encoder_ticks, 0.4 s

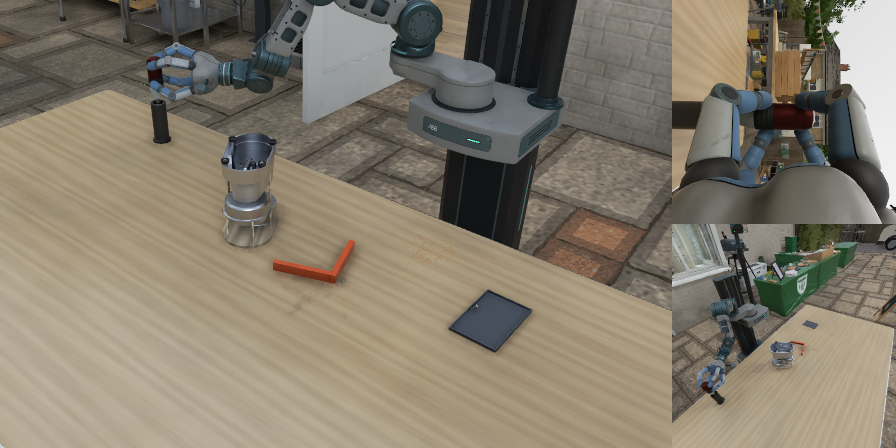R joints 94 -54 60 98 36 -63 77, 457 -660 191, 57 -82 -1, -57 -40 72, 50, tips 0 -34 156, 33 0 156, 0 35 156, -33 0 156. Torso joints 585. Base. Camera 1612 740 888, -68 -49 -54, -60 80 3
3121,1433,2736,3161,2455,1332,2926,50,0,-34,156,33,0,156,0,35,156,-33,0,156,585,0,0,2048

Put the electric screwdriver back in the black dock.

3119,1435,2745,3156,2461,1328,2932,34,0,-9,145,-1,-11,138,-3,4,141,6,-10,132,585,0,0,2048
